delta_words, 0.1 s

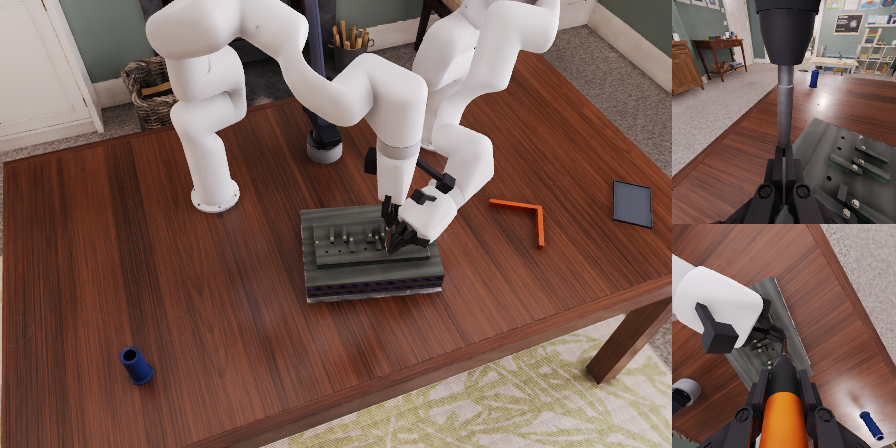R 114 807 721, 2 100 0, -30 0 -95, 30. L 133 956 738, -74 26 -63, -65 -1 76, 2. Camera 1861, 0 77 64, 100 -1 0

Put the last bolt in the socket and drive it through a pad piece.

R up 2 close 30 L down 1 tipaway 0 open 10
